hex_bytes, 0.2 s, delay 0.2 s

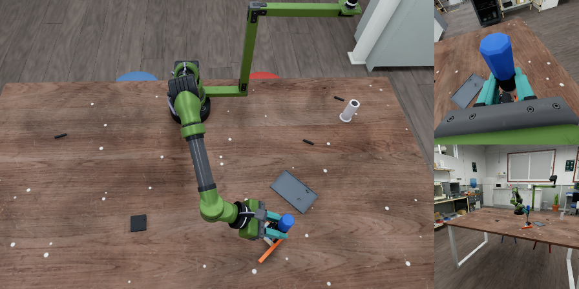R 195 821 222, 88 47 -10, -11 0 -99, 33. Camera 1013, 2 86 51, 100 -2 0

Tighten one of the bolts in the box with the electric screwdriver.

800800800800800800FF3
